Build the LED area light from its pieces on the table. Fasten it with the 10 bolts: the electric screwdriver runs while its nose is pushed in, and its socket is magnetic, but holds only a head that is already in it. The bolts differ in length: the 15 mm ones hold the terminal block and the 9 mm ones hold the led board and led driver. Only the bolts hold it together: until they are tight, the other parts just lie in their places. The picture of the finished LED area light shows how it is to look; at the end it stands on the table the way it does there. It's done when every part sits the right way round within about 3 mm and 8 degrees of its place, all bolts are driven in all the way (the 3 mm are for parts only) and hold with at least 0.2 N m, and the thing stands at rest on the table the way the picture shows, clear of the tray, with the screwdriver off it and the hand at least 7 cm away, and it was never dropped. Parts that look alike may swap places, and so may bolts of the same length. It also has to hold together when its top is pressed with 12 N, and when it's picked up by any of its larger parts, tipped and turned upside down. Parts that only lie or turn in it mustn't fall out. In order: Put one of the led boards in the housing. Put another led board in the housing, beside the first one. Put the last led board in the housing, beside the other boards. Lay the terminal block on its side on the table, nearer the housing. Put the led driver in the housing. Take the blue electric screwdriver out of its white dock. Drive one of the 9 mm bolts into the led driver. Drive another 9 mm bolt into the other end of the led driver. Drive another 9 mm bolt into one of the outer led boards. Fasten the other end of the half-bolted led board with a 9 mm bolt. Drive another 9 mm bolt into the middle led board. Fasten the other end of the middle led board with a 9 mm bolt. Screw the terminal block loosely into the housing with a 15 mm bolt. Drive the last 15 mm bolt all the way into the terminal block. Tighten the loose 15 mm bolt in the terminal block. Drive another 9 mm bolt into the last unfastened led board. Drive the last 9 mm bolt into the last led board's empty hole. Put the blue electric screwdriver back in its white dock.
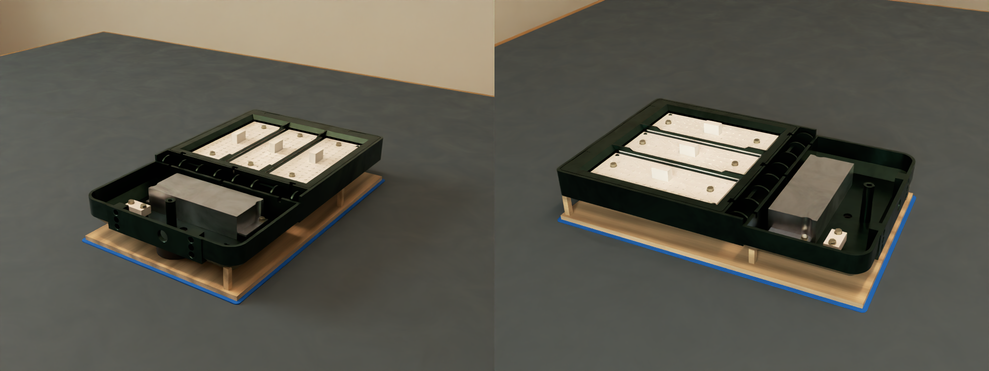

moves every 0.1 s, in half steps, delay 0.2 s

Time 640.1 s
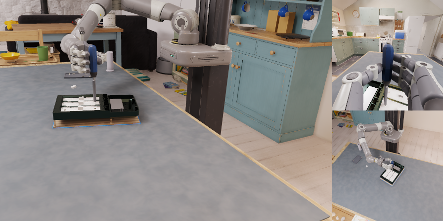C522 R432570534550500414414501450021t500476675i530520678m500520678r470520678e434517672

R500504500
hold
hold
hold
hold
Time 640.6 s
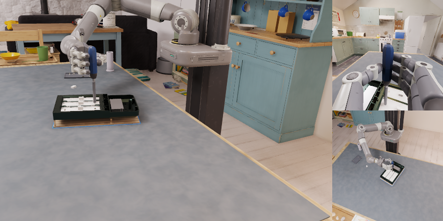C522 R432571534550500414414501450021t500476675i530520678m500520678r470520678e433518672

hold
hold
hold
R501498502
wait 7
R500500500
R500504500
R500508500
R501508502
R501510502
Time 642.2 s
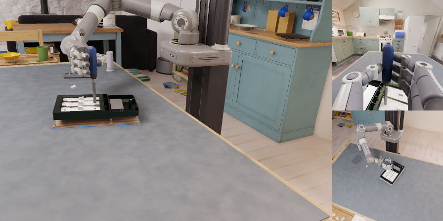C522 R432572534550500414414501450021t500476675i530520678m500520678r470520678e433519672

hold
R500508500
R500508500
R500508500
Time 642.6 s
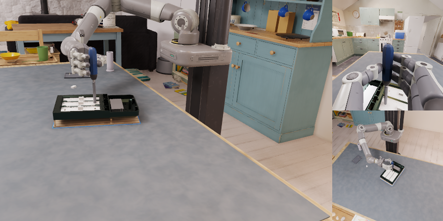C522 R432573534550500414414501450021t500476675i530520678m500520678r470520678e433519672

R500508500
R500510500
hold
hold
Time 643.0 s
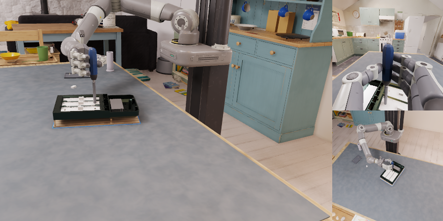C522 R432573534550500414414501450021t500476675i530520678m500520678r470520678e433520672

hold
R500510500
Rm500490497
hold
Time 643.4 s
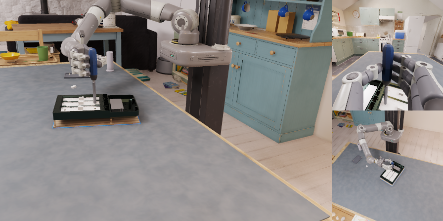C522 R432573534550500414414501450021t500476675i530520678m500520678r470520678e433520672

hold
hold
R500510500
hold
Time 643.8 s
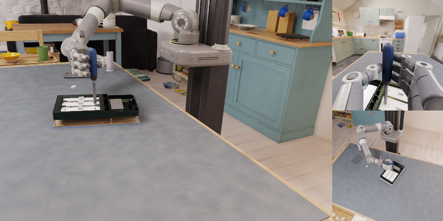C522 R432574534550500414414501450021t500476675i530520678m500520678r470520678e433520672

hold
R500510500t500519493
hold
hold
